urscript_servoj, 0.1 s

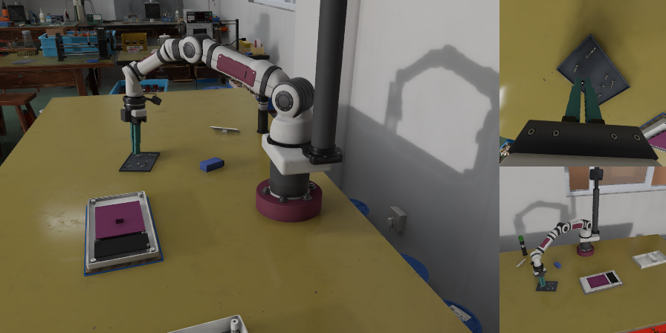R joints 48 68 48 -15 74 -99, 390 -402 797, 8 4 -100, -47 88 -1, 6. Camera 314 918 1303, -20 -89 -41, -97 22 0
servoj([0.8380, 1.1846, 0.8447, -0.2572, 1.2851, -1.7328])
rq_move(236)

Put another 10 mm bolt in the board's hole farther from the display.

servoj([0.7449, 1.0898, 1.0112, -0.5435, 1.3031, -1.4975])
rq_move(255)
